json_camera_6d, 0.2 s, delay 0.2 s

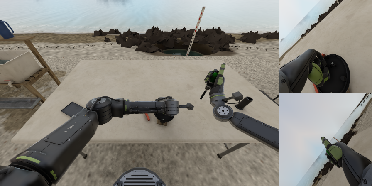R 342 -113 522, -54 -72 43, 84 -51 20, 0, tips 68 94 80, 22 47 83, 6 36 71, -12 35 71, -28 43 74. L 152 109 646, 0 65 76, -1 76 -65, 1, tips 18 -34 107, 19 -56 108, 7 -45 65, -10 -42 58, -22 -41 52. Base. Head 0 45. Camera 594, 0 -71 -71
{"right": {"position": [0.342, -0.113, 0.522], "rotation": [-0.076, -0.471, -0.879, 0.835, -0.512, 0.202], "gripper": 0.000, "thumb": [0.068, 0.094, 0.080], "index": [0.022, 0.047, 0.083], "middle": [0.006, 0.036, 0.071], "ring": [-0.012, 0.035, 0.071], "little": [-0.028, 0.043, 0.074]}, "left": {"position": [0.152, 0.109, 0.646], "rotation": [1.000, 0.004, -0.008, -0.008, 0.757, -0.654], "gripper": 0.001, "thumb": [0.018, -0.034, 0.107], "index": [0.019, -0.056, 0.108], "middle": [0.007, -0.045, 0.065], "ring": [-0.010, -0.042, 0.058], "little": [-0.022, -0.041, 0.052]}, "base": [0.000, 0.000, 0.000], "head": [0.001, 0.786]}

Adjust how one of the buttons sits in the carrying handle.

{"right": {"position": [0.342, -0.113, 0.522], "rotation": [-0.079, -0.473, -0.877, 0.834, -0.513, 0.202], "gripper": 0.000, "thumb": [0.064, 0.096, 0.080], "index": [0.022, 0.047, 0.081], "middle": [0.005, 0.038, 0.070], "ring": [-0.012, 0.036, 0.068], "little": [-0.028, 0.043, 0.072]}, "left": {"position": [0.152, 0.107, 0.646], "rotation": [0.998, 0.039, -0.040, -0.056, 0.754, -0.654], "gripper": 0.000, "thumb": [0.018, -0.037, 0.105], "index": [0.020, -0.051, 0.106], "middle": [0.007, -0.044, 0.065], "ring": [-0.010, -0.042, 0.058], "little": [-0.021, -0.041, 0.053]}, "base": [0.000, 0.000, 0.000], "head": [0.001, 0.786]}
